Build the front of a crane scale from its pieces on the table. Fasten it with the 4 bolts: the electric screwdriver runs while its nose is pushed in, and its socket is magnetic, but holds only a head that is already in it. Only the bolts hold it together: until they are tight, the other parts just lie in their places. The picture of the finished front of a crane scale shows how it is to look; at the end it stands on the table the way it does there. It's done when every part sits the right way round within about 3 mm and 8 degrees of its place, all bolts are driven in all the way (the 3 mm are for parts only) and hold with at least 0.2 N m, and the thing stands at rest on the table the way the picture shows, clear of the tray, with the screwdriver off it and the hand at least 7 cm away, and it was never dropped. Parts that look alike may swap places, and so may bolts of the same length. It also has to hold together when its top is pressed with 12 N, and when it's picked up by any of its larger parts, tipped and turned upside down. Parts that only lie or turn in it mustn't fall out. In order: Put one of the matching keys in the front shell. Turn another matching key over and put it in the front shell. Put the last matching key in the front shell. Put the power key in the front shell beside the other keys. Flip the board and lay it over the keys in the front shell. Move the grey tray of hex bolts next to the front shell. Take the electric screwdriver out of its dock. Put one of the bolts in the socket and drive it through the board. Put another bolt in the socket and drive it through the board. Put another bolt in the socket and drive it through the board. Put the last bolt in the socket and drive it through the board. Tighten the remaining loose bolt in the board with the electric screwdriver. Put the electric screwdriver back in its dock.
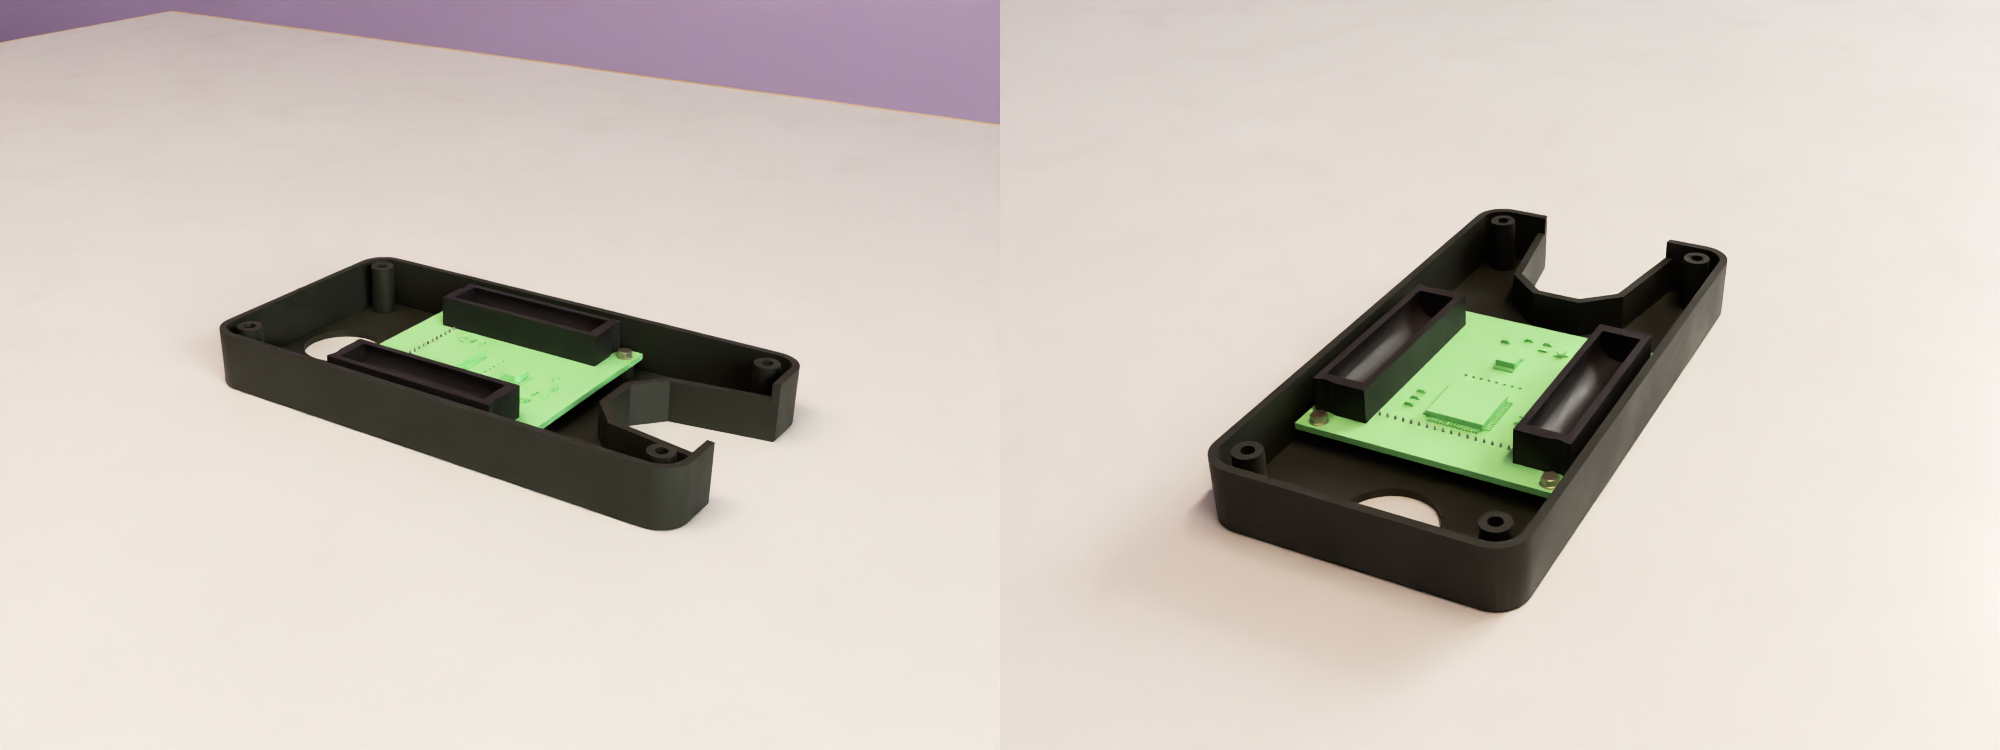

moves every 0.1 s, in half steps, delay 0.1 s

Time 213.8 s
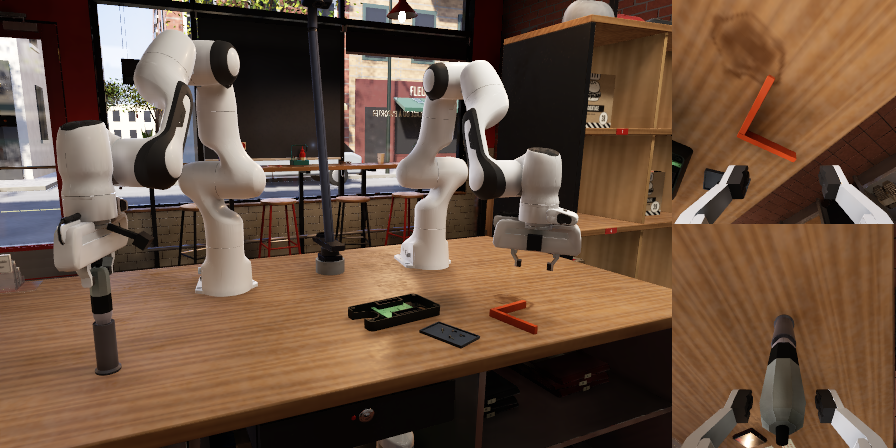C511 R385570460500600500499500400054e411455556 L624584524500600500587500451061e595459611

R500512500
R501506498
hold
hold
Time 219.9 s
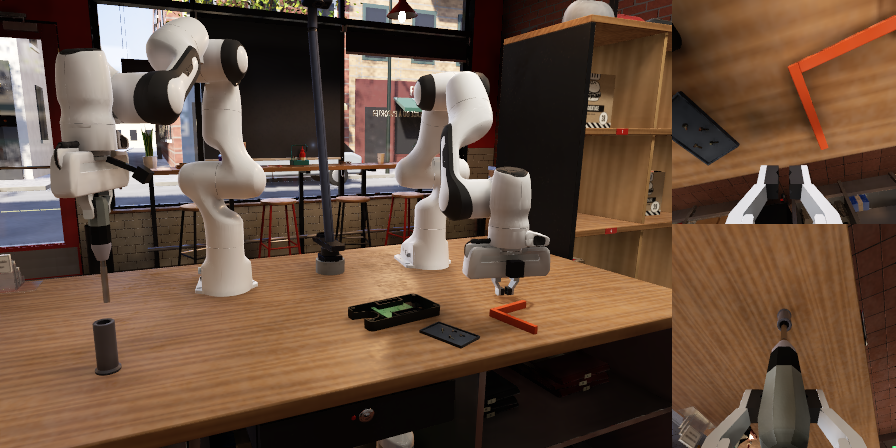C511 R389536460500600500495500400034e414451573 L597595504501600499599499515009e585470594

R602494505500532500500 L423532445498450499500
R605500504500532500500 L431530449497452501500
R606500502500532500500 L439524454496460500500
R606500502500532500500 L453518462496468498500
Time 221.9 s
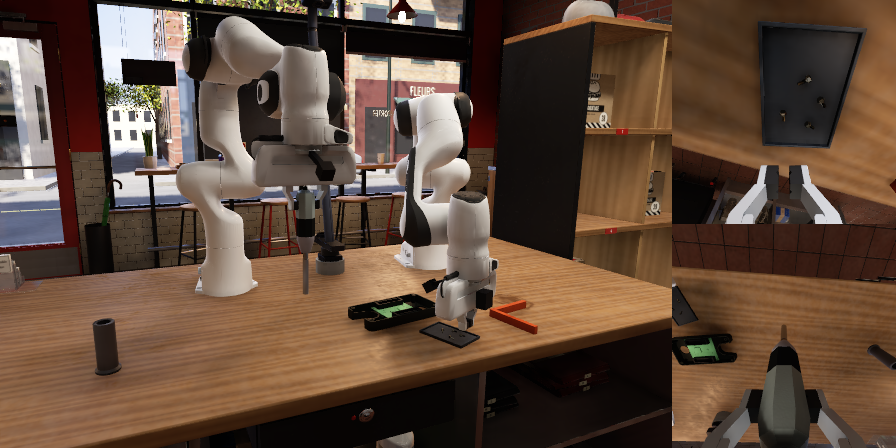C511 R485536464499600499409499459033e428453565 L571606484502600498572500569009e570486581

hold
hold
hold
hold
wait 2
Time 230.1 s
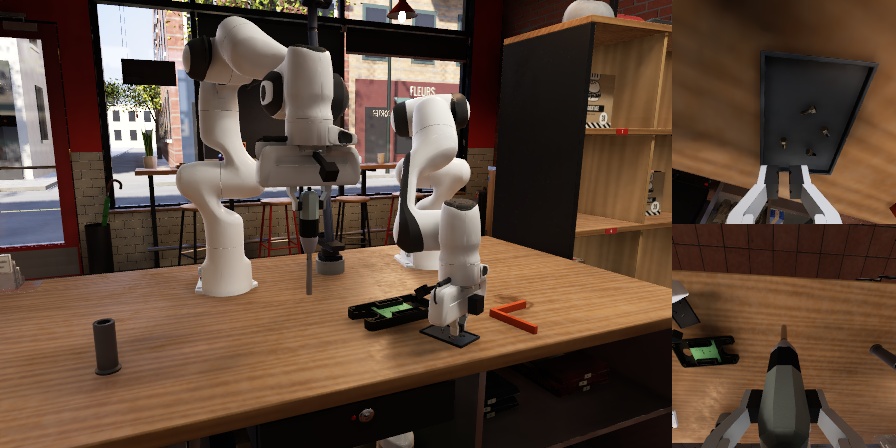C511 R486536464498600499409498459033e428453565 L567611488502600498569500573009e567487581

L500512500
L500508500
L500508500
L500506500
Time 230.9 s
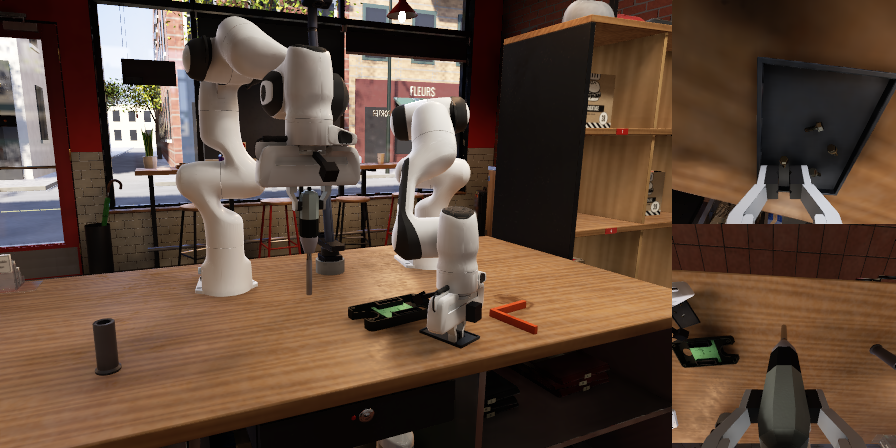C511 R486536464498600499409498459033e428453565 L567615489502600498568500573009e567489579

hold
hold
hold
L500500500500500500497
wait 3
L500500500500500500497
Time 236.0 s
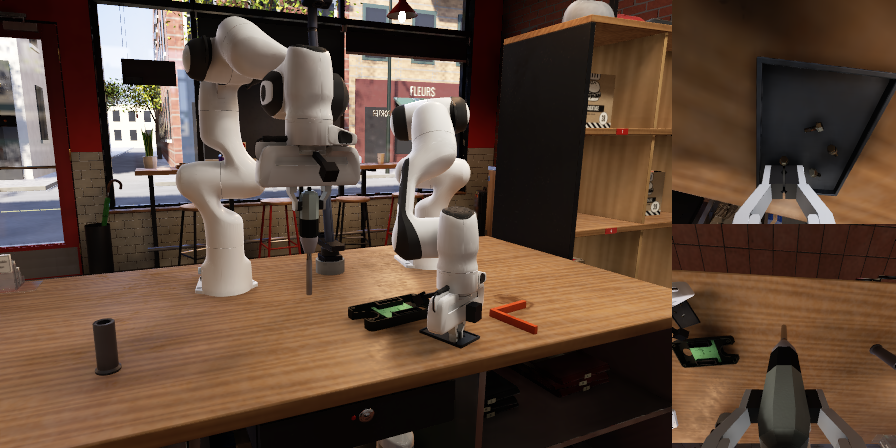C511 R486536464498600499409498460033e428453565 L567615489502600498568500573002e567489579

R529496513 L500468500
R541498522 L499454502499498502500
R555498530 L496446505502494512500
R570496539 L488442508503482534500
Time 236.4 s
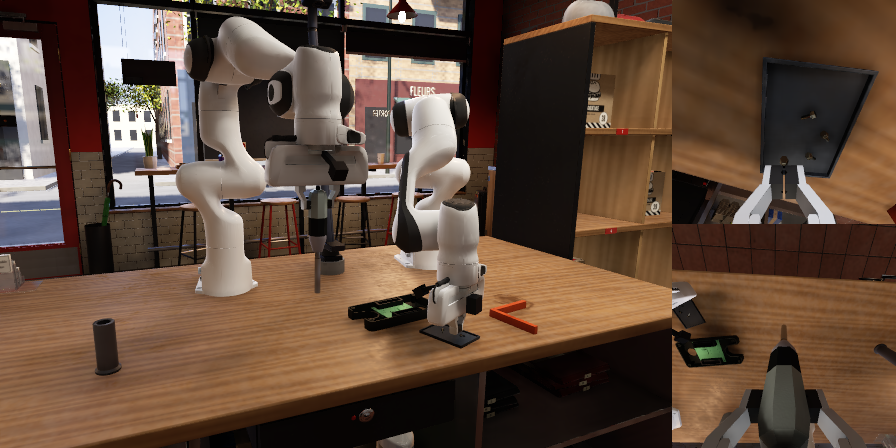C511 R491536467498600499408498460033e429453565 L567609489502600497568501573002e567486582

R581496544 L482448512506472553500
R585496545501498498500 L477466514508466562500
R585496545 L472478514514468565500
R587494546 L475484513517468566500
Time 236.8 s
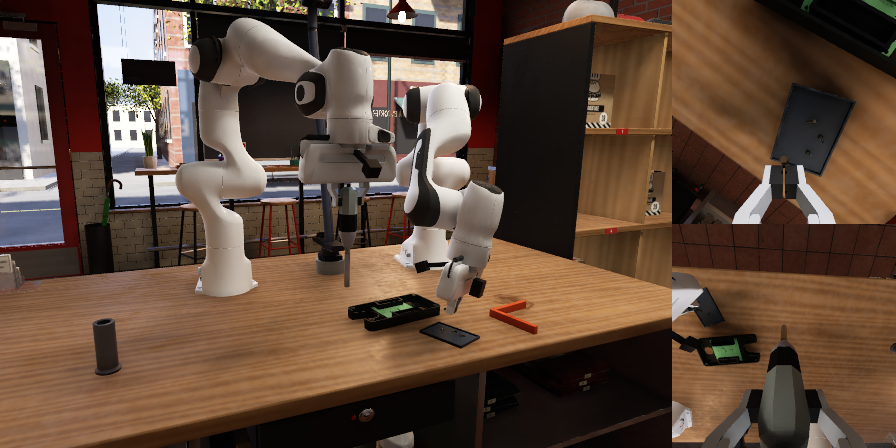C511 R507536475498600499409498459033e431454564 L563599491471596497551517584002e578479585

R590494545501500498500 L476480511519470567500
R588498544 L475482513524472567500
R586500543 L475480513525476567500
R587500546e523516471 L478482510527480564500
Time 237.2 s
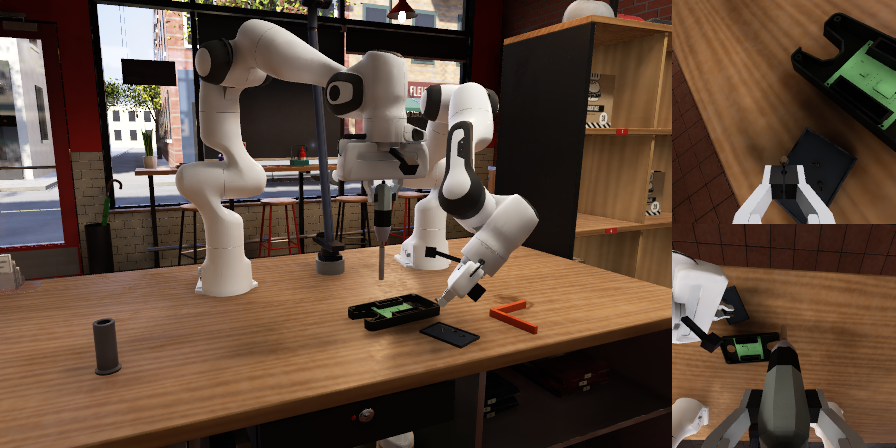C511 R525535485499600499409499459033e436456560 L557595494432573498521522595002e590480584

R583502544 L483482508525484559500
R569508536 L488486508522488546500
R552514527 L491490507516492535500
R533518514 L491492505511496524500
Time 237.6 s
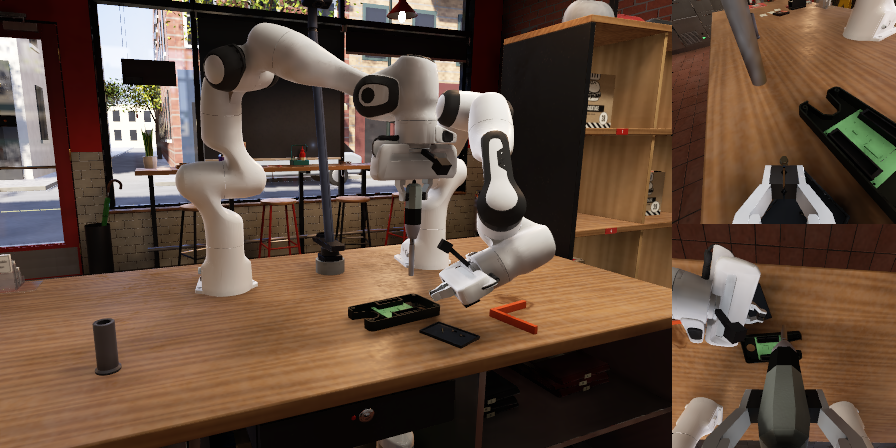C511 R543536494499600499409499459033e442460554 L553592496409542498502509600002e600485581

R522516509 L494496504509496519500
R514516508 L497496503507498514500
R510510507 L498500504505498509500
R506508502 L497498501
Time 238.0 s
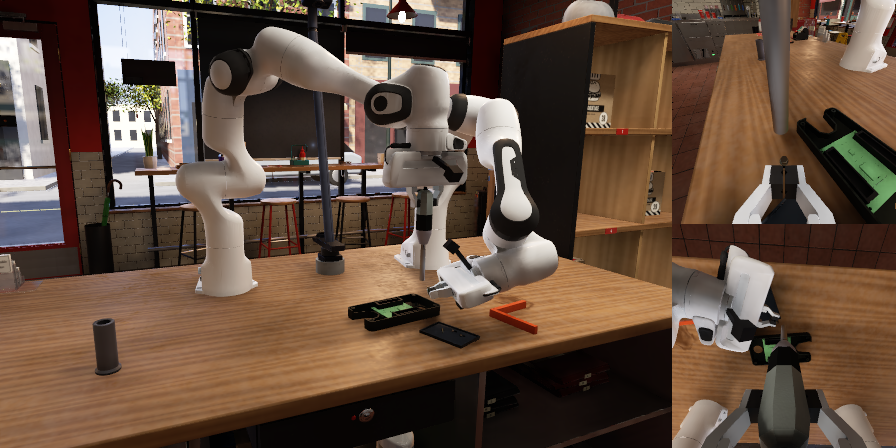C511 R548540497500600499409499459033e445462552 L552590497404528498499501600002e603488580

R504504502
hold
hold
hold
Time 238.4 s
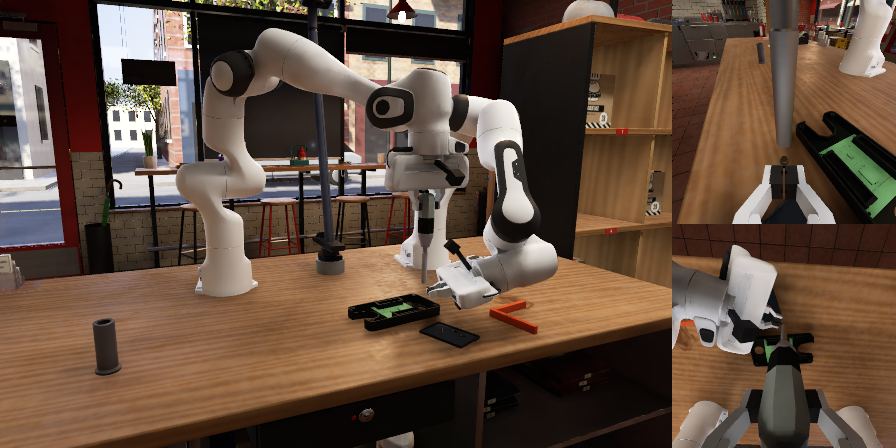C511 R549541497500600499409499459033e445462551 L552590497404527498498501600002e604489580

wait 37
R503498499
R507500499
R513502501
R513504501
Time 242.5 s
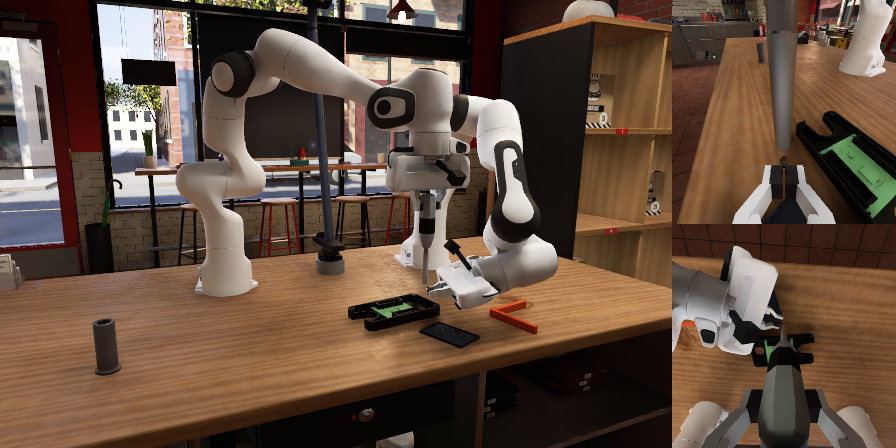C511 R550542497500600499409499459033e446463551 L552590497404527498498501600002e604489580

R508504501
R503506499
R502504501
R500504500
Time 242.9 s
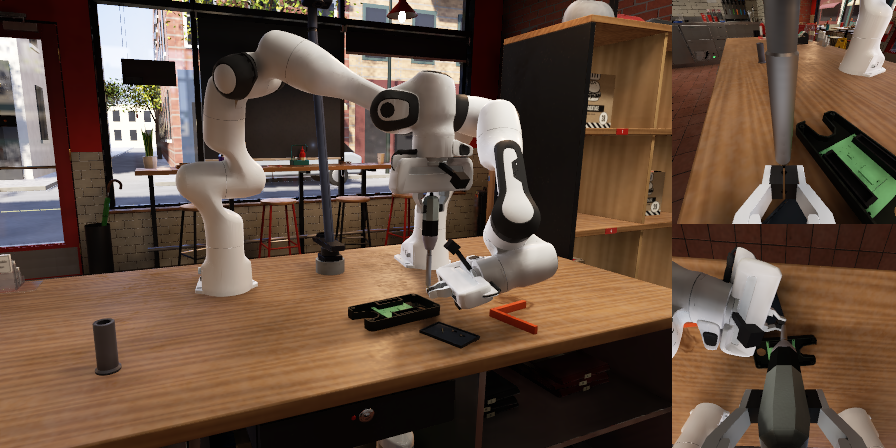C511 R551543497500600499409499459033e447464549 L552590497404527498498501600002e604489580

R500502500
L500498500
R500500500
hold
hold
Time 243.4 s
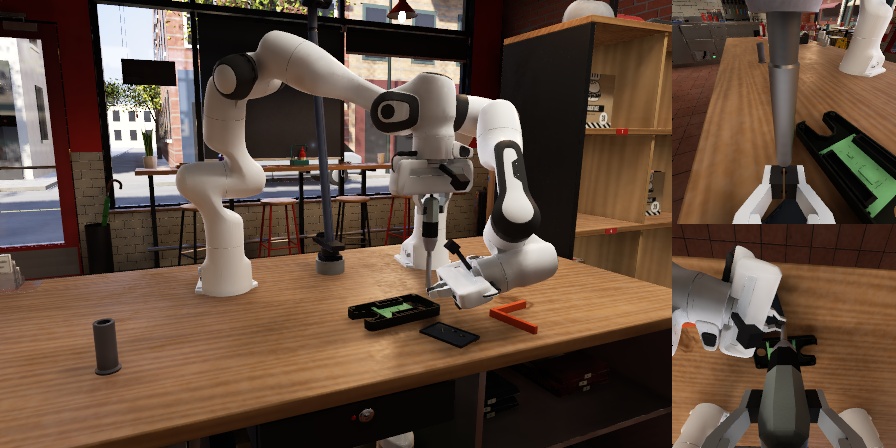C511 R552544497500600500409499459033e447464549 L552590497404527498498501600002e604489580

Re502498510
hold
hold
hold
hold
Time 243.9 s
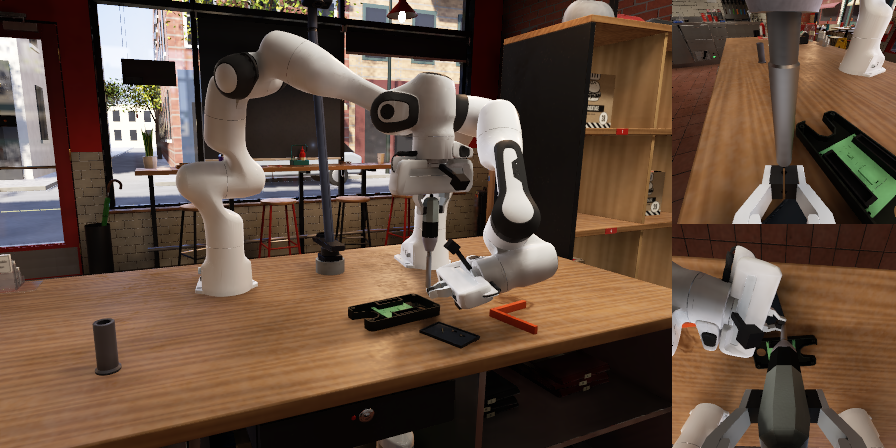C511 R552544497500600499409499459033e448464550 L552590497404527498498501600002e604489580

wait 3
R500500500498492499500
R500500500498480499500
R501500498500464500500
R501500498501452498500
R500498500501446498500
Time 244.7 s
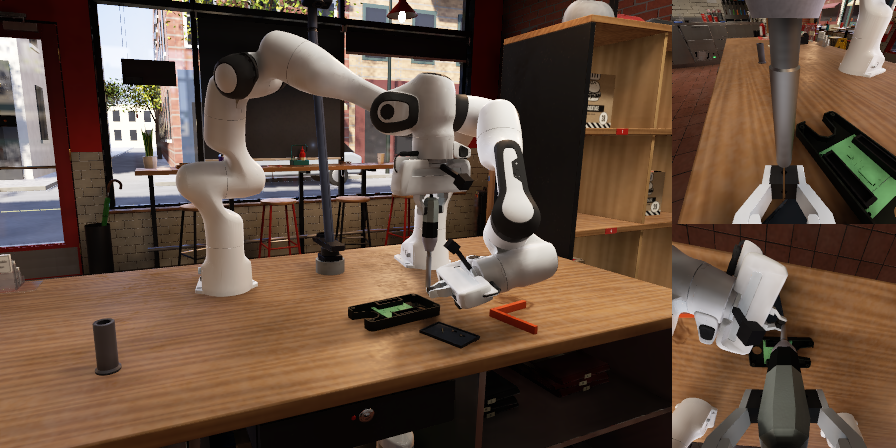C511 R552544497499600499416499446034e447464550 L552590497404527498498501600002e604488580

R500498500498444499500 L500500500
R502498501498442499500
R500498500501442498500
R500498500501442498500
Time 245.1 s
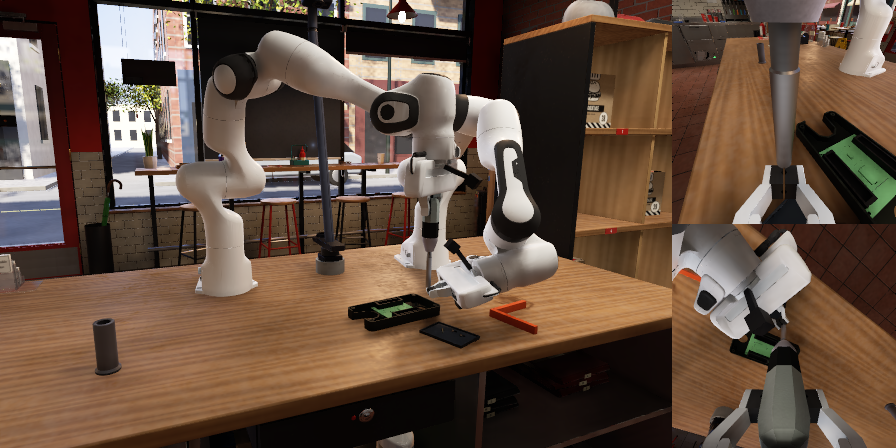C511 R552544497500600499445499416034e447464549 L552590497404527498498501600002e604488580

R500498500500442500500
R500498500500444500500
R500498500501450498500
R500498500501472498500
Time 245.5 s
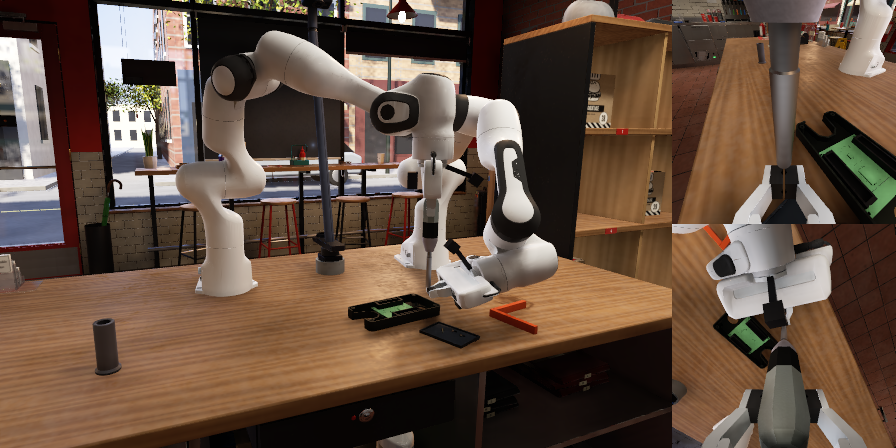C511 R551544497500600499486499401034e446464548 L552590497404527498498501600002e604488580

R502500501500496500500
R502498501500510500500
R500498500500512500500 L500500500
R500498500501514498500
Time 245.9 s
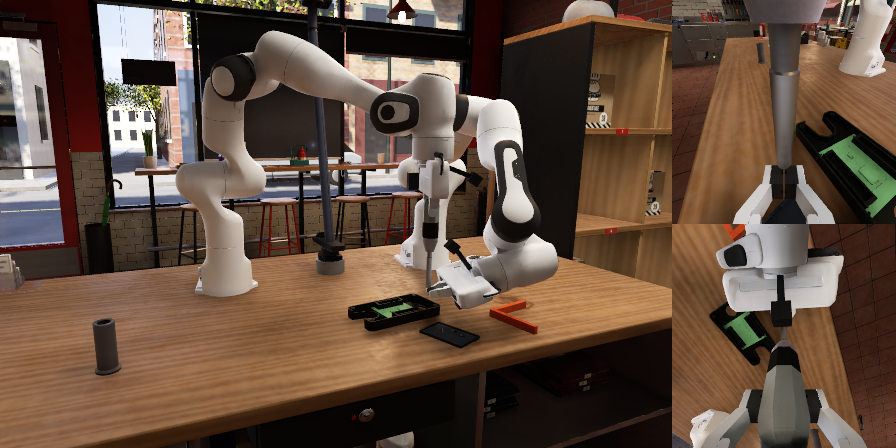C511 R552544497500600499495499400033e446464547 L552590497404527498498501600002e604489580

R500498500500514500500
R500498500
hold
R500498500501502498500
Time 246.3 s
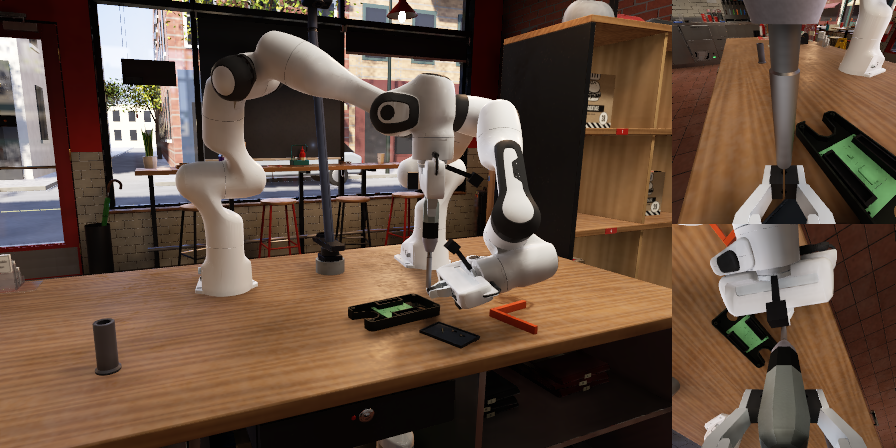C511 R552544497500600499487499401033e446464548 L552590497404527498498501600002e604489580

R500498500
Re509496515
hold
hold
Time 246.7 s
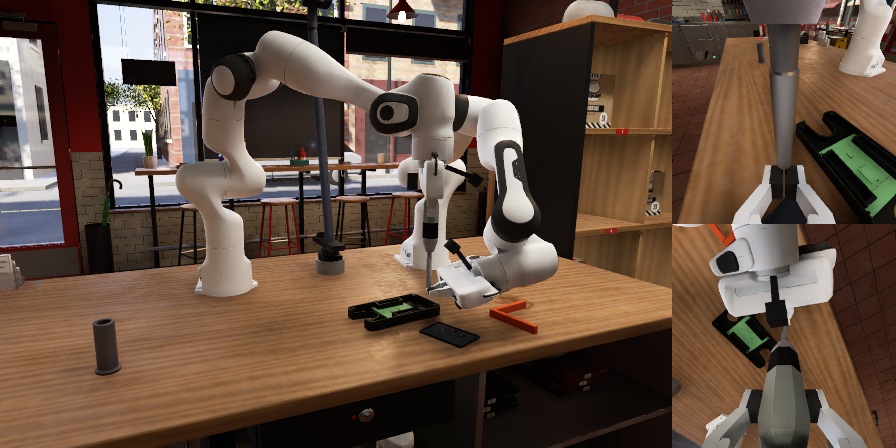C511 R551544497501600500486500401033e447464549 L552590497404527498498501600002e604489580

hold
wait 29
L500500500500500500515
L500500500500500500508
hold
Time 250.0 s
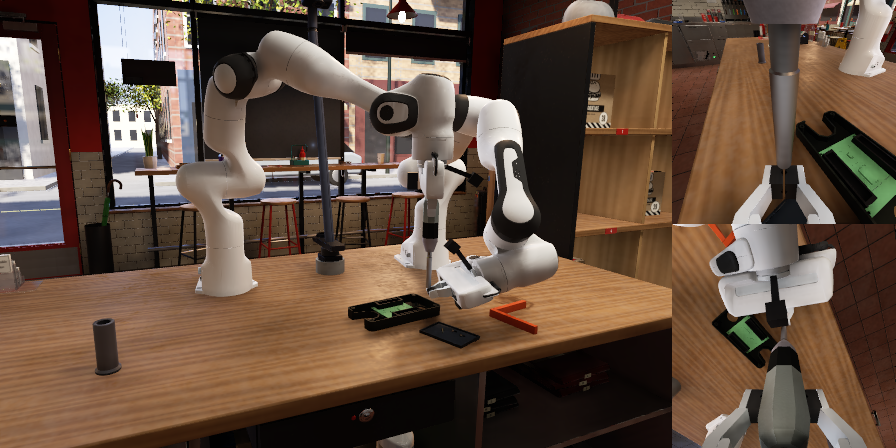C511 R551544497500600499486499401033e447464550 L552590497404527498498501600002e604489580

hold
hold
hold
hold
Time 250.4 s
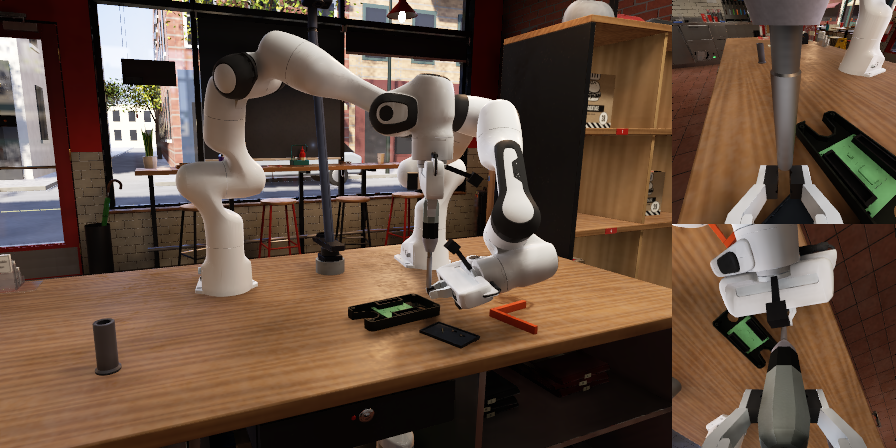C511 R552544497501600500486500401033e447464550 L552590497404527498498501600010e604489580

hold
hold
hold
hold
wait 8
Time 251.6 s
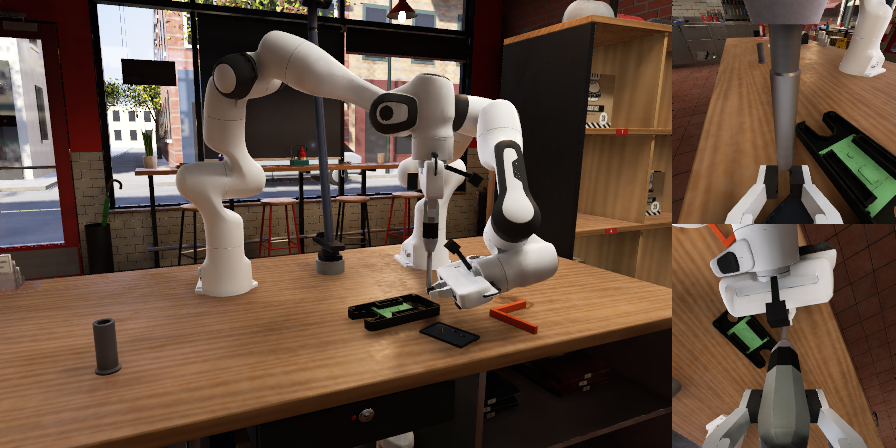C511 R552544497501600500486500401033e447464550 L552590497404527498498501600010e604489580

hold
hold
hold
hold
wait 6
